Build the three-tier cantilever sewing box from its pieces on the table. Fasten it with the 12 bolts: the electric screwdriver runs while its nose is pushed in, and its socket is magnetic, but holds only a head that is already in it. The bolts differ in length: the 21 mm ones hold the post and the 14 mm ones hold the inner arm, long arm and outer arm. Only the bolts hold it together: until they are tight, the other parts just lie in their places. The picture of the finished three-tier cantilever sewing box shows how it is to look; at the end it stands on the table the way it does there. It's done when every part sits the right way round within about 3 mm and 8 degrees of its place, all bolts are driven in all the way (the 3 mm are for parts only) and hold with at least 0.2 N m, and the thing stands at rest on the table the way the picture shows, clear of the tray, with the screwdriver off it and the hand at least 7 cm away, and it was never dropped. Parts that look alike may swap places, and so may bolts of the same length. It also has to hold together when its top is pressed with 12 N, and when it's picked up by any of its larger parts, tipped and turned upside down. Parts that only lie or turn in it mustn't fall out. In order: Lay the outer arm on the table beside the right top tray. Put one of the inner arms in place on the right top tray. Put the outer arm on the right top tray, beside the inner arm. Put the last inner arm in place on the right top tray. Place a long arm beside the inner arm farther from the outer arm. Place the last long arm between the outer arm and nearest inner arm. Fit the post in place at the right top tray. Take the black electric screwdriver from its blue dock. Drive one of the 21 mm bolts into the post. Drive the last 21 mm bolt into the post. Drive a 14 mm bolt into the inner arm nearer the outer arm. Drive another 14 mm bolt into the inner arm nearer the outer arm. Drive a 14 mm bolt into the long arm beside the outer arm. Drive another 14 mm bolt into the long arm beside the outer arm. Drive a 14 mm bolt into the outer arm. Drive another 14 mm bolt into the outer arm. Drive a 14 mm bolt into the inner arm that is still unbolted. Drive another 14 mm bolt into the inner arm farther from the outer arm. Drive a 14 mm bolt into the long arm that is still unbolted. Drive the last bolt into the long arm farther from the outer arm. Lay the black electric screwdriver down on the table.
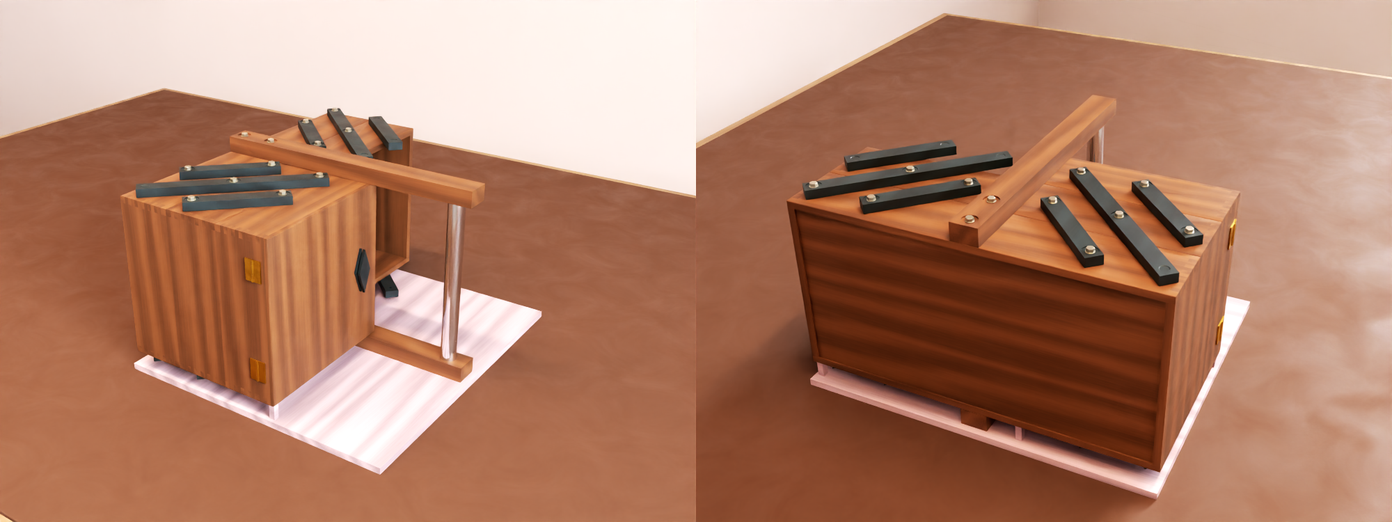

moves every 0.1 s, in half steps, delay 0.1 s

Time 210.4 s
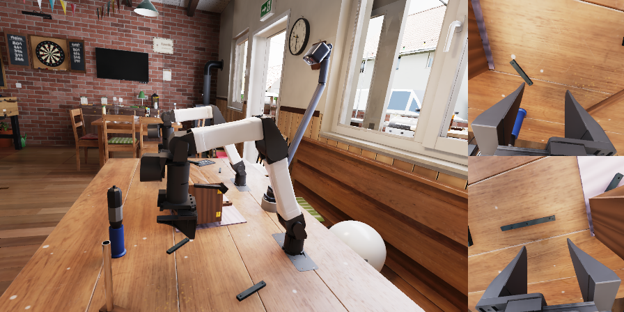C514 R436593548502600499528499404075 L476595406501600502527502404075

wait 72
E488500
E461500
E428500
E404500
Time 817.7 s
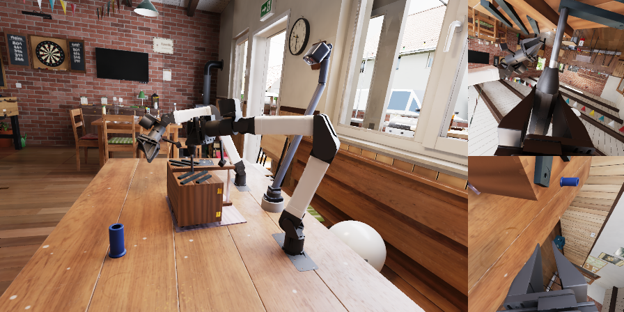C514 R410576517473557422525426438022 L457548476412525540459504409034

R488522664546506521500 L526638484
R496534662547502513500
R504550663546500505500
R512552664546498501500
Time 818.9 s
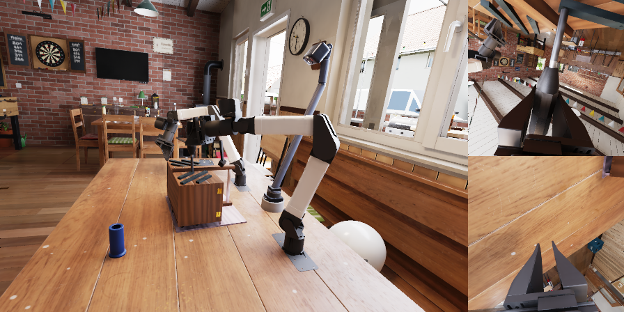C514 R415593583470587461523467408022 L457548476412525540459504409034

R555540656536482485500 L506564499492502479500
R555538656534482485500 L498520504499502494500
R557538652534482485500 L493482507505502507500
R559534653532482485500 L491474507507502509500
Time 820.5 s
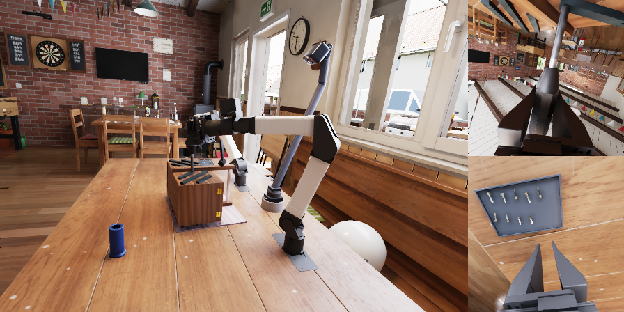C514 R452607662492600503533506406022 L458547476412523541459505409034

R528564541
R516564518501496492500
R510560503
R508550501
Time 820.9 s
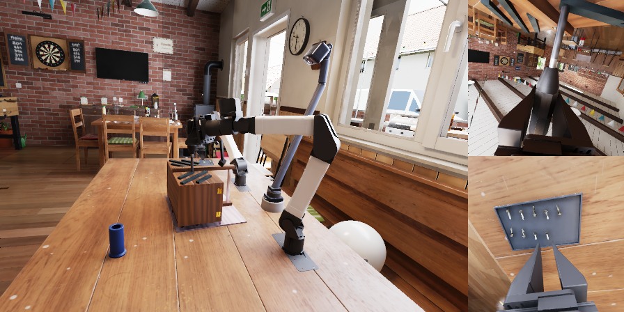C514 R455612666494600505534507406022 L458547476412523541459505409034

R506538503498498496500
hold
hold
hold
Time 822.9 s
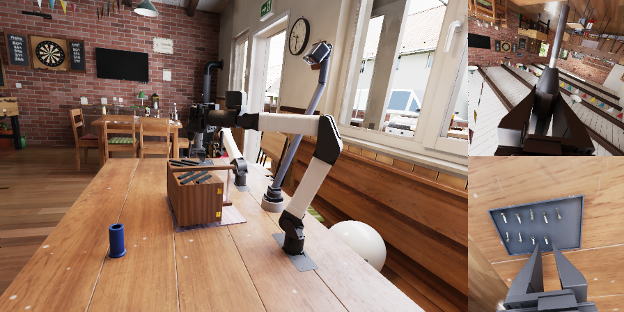C514 R456614666494600505534507406022 L457533476410508542459506409034

L502452500507500515500
hold
hold
L500444500508500519500
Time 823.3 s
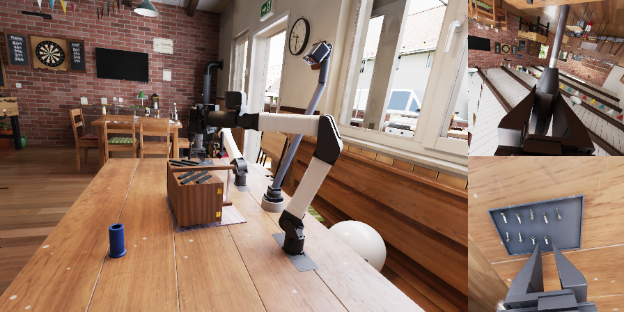C514 R456614666494600505534507406022 L458535476410510542459506409034

hold
hold
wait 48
R502520504498496496494
R498518502498494498500
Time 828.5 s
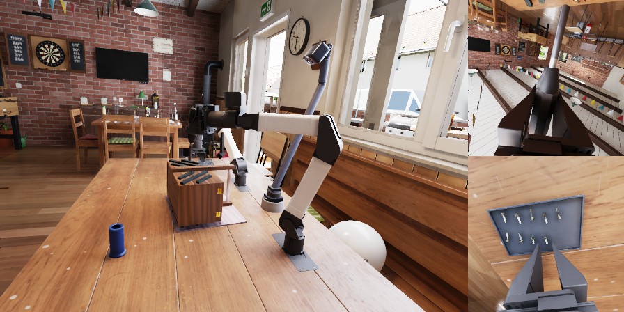C514 R456614666494600505534507406022 L458535476410511542459506409034

R494514499496492502500
R490496501500492504500
R487474505503492508500
R490490501499492506500
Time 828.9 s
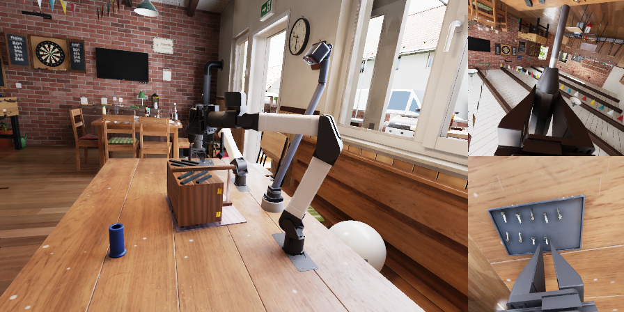C514 R455614666494600505535506407016 L458535476410511542459506409034

R494520497494494499500
R496530496492496497500
R496534496492496497500
R498536496
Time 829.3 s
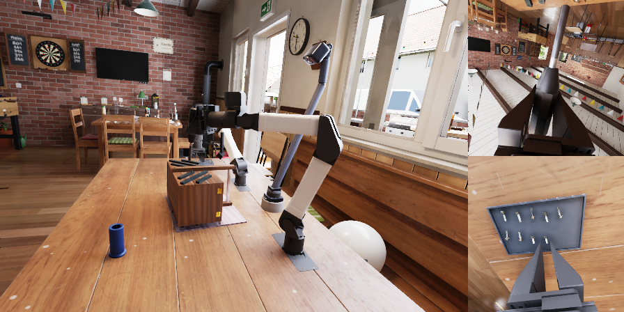C514 R455615666494600504536506407016 L458535476410511542459506409034

R498532496492496497500
R498524498
hold
R498520498496498500491
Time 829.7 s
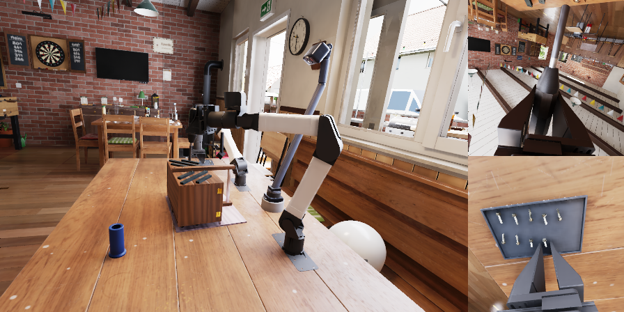C514 R455617665495600502537504407016 L458535476410511542459506409034

hold
hold
hold
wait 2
R498520496494498499495
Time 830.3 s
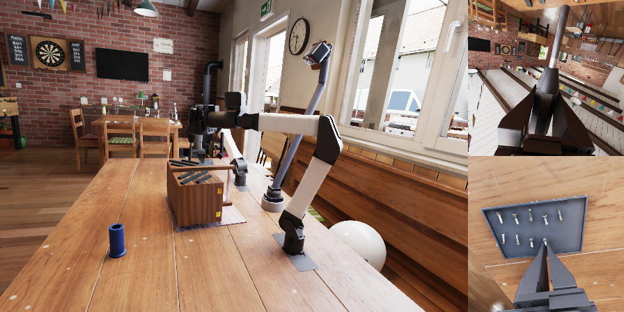C514 R455617666495600502537504407005 L458535476410511542459506409034

hold
hold
hold
hold
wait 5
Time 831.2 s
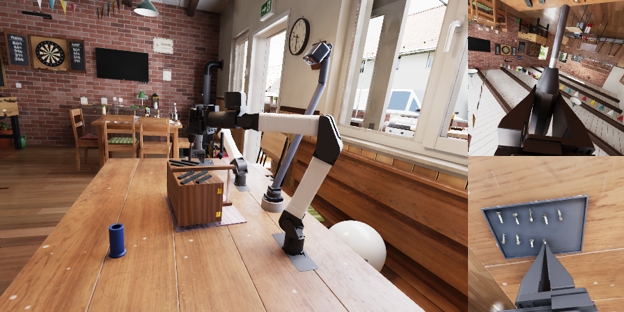C514 R455617666495600502537504407001 L458535476410511542459506409034

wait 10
R498508496496498500500 L500432502510502521500
R496466498500498502500 L503412506510506523500
R491426493501502506500 L515390512507514527500
R479406470499510510500 L551370513507530533500
R464398442495518512500 L589346513506544545500
R452412399485524511500 L620318506506554561500
R442430359477528510500 L645298496507558573500
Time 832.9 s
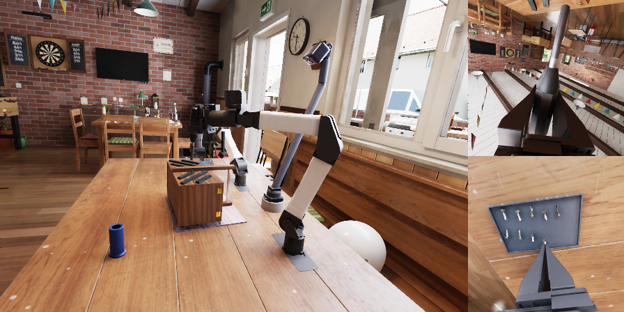C514 R454610663493600502534504406001 L461533477414512550451504413034

R434442337471528509500 L652296489508556583500
R437448329469530509500 L646324490504552581500
R447452328469532507500 L625366494499544572500
R457456329468534503500 L599402496496534560500
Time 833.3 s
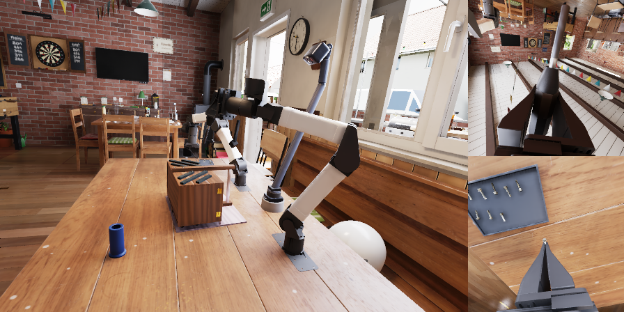C514 R443604644489599493527496404001 L480513475427490567433492426034

R462456333468536501500 L573424495497524552500
R466454336468536499500 L555432491498516544500
R470454334468536499500 L545432490502510542500
R475452333466534497500 L539428488
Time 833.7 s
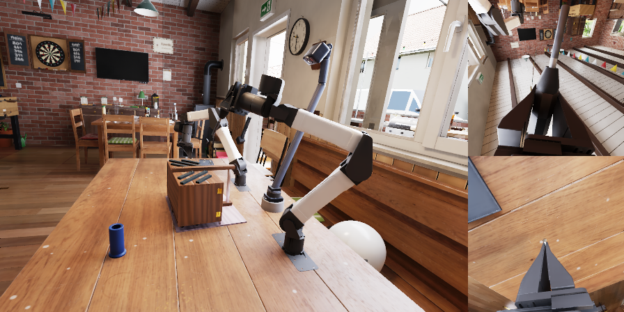C514 R437600623487598482516484403001 L488510475436485576427482435034

R481450331466534495500 L533428489
R487448330467534493500 L527430491507502535500
R491448330465534490500
R495446331465534490500
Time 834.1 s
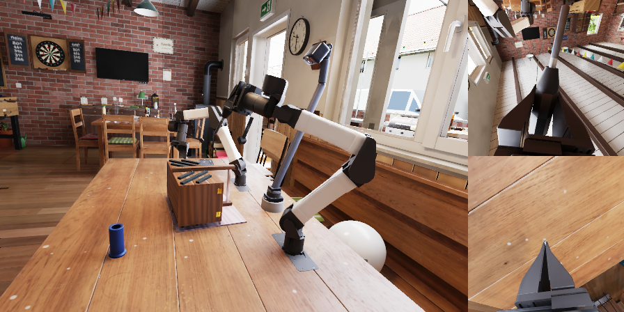C514 R432596602487595471505472404001 L491509474439484577426479437034

R490444334465534490500 L517436492
R490444336467534493500
R492442338467532491500
R498440339465532488500
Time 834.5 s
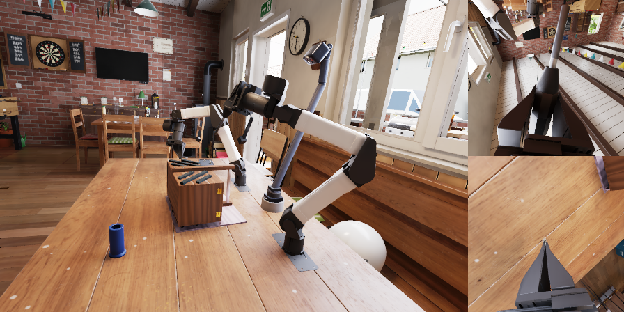C514 R431590580487591460493459409001 L491509474439484578426479437034

R504438342465530486500
R510436342463530484500
R516434343464528480500
R522432343464526478500
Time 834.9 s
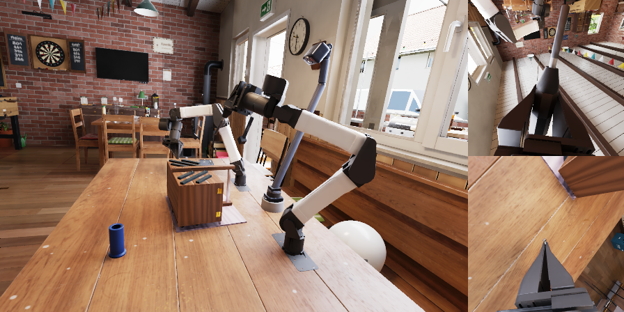C514 R432584559489586450482449416001 L491509474439484578425479437034

R528430344464524476500
R533430347464522474500
R541430351465522470500
R547428356465520468500
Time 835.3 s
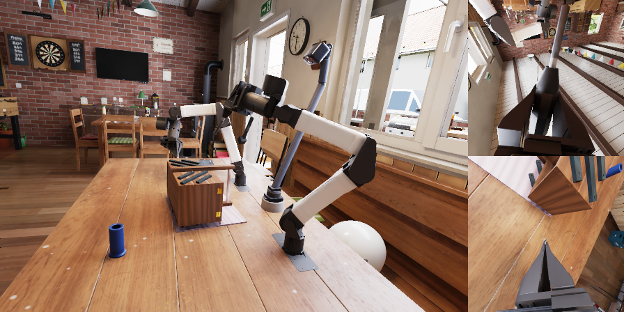C514 R435577539494579440470441425001 L491509474439484578425479437034

R552426359465518466500
R558424363466516462500
R564420366468512461500
R569418370468510457500
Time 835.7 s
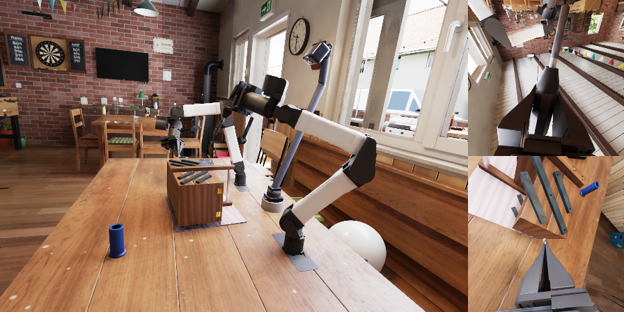C514 R443570520502572430457438435001 L491509474439484578425479437034

R575418375470506455500
R582418380473504451500
R590420384475502449500
R595420391477500447500
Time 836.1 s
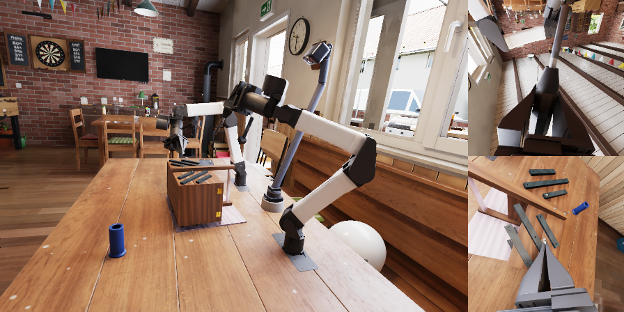C514 R452562503514563423446440441001 L491509474439484578425479437034

R603420398479496446500
R604416404483494446500
R607404410483490450500
R607396418484488454500
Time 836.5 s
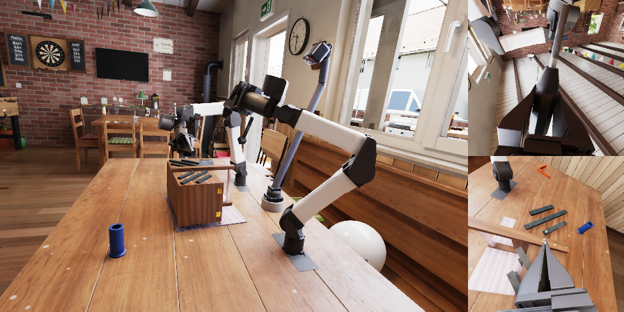C514 R466554488530553420436450442001 L491509474439484578425479437034

R601398434488488463500
R587402452491490473500
R565412472495494485500
R545424488499498494500
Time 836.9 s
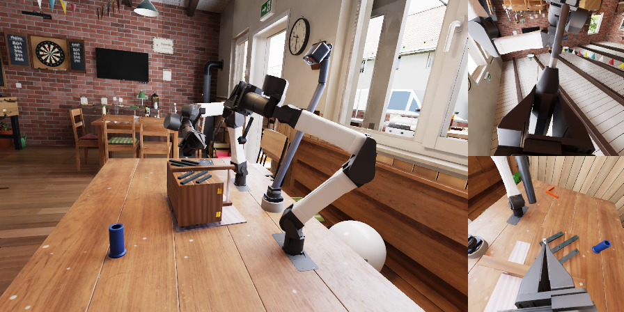C514 R480546478544545422431461438001 L491509474439484578425479437034

R532434499498500500500
R526446505
R521460506
hold
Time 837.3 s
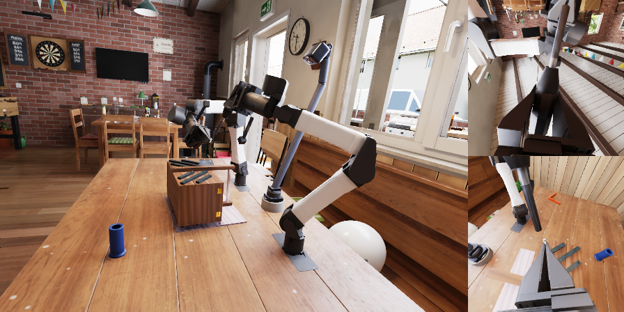C514 R483539476545544422432461438001 L491509474439484578425479437034

hold
hold
hold
hold
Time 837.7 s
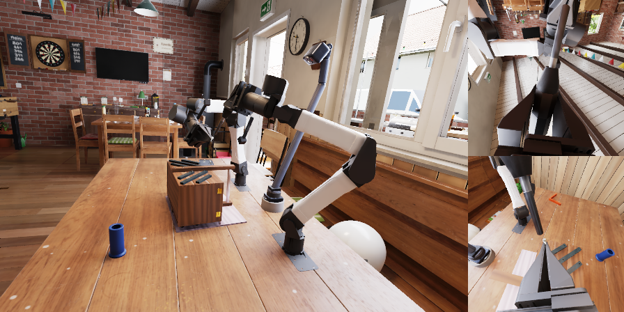C514 R484539476546544423431463438001 L491509474439484578425479437034

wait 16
R511476507
hold
hold
L515436491
R508482503496498500500 L507442493505498529500
R506484503494498497500 L498448496503496526500
R506484501492496497500 L494450495504496524500
R506482501 L490456497502496522500
R510476501490494495500 L488462497502496518500
R514472503488494495500 L488466497502496516500
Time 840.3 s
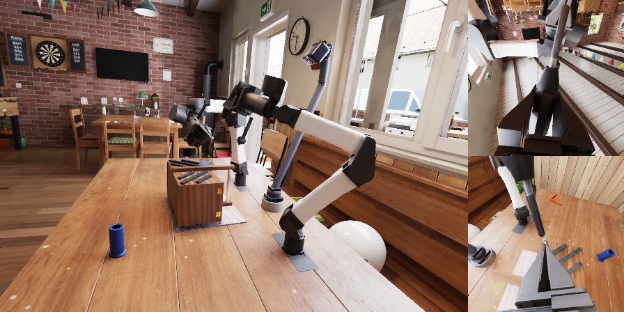C514 R484538476546543423431463438001 L490510475439485578426478437034

R516468504488494495500 L492466495502496516500
R516466504486494497500 L495466493502496516500
L495468493
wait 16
R518466506486492497500 L495466491505496515500
R522464504484490498500 L499466492
R526462505482488498500 L499468492505496513500
R530460505 L499470494
R528460505 L497474494503496510500
R518462504488494497500 L495478493503496508500
R514464503490496497500 L493482493
R514462503 L491486493501496506500
R516458506486494497500 L491488493
R519452510480490498500
R523448512476488500500
hold
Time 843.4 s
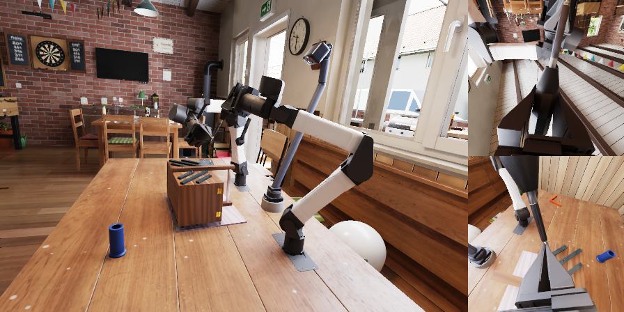C514 R484538476547542422431462438001 L489511475439486578425478437034

R521450512478490500500
R515458510484494498500
R513462509486496499500
R511462507
R513458509484494498500
R517452512478490500500
R521448514476488502500
R521448514474488501500
R519450512478490502500
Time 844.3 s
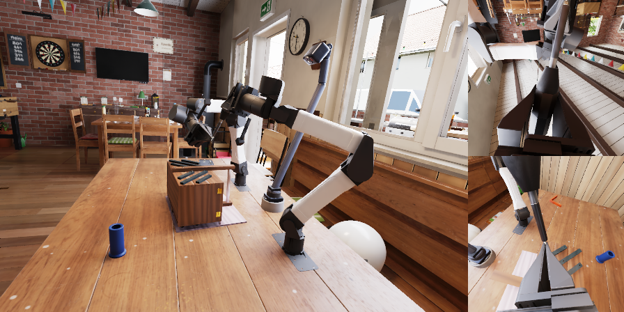C514 R484538477546542422432461438001 L489511475439486578425478437034

R513456509484494500500
R513460507488496499500
R518460504488496497500
R522456504486494495500
R527452507482490496500
R529448509478488496500
R531448509478486496500
R529450507480488496500
R526456505486492495500
R520460504488494495500
R515460508488494499500
R513462509486494501500
hold
hold
hold
hold
hold
R515460508486494501500
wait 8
R516462506488494499500 L492484495
R518464502493496491500 L497474494503496510500
R520464498493496489500 L497468492505496513500
R522464498491494491500 L497470492
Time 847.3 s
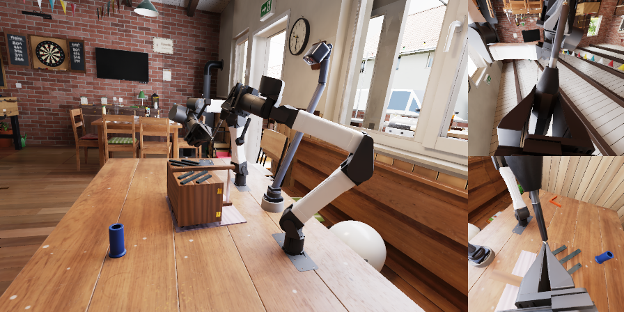C514 R484538477547542422432461438001 L489511475439486578425478437034

R524460500 L495474493503496510500
R520458504489494491500 L495478493
R516456504489496489500 L493482493501496508500
R518452506 L491486493501496506500
